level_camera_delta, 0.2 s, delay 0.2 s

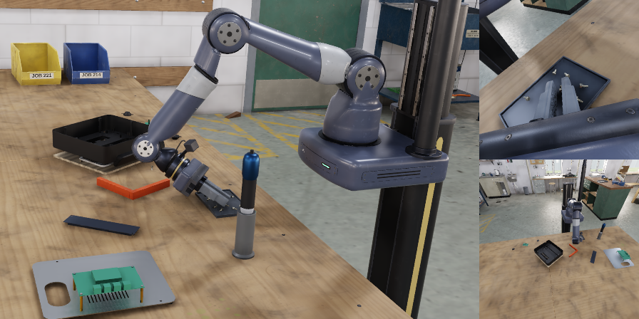R 10 644 1519, 86 47 -19, -22 0 -98, 11. Base. Camera 664, 3 33 94, 100 -8 0

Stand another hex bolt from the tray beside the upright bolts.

R501505499500500500500 B500500500
